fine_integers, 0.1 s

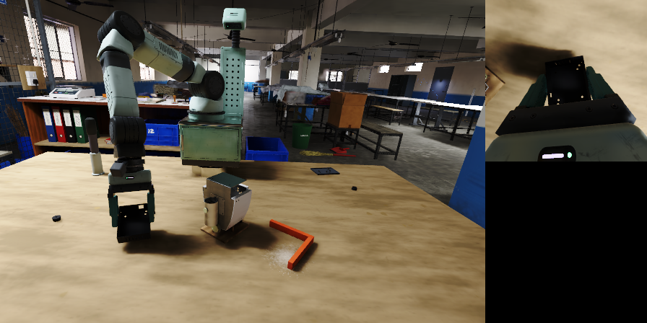R 533 -139 62, 29 9 -95, 33 -94 1, 74. Camera 1076 125 413, -95 1 -32, 0 100 4
53286,-13870,6198,-30191,-5157,-4650,7436

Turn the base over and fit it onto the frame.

53342,-13601,6533,-30144,-6992,-2879,6695
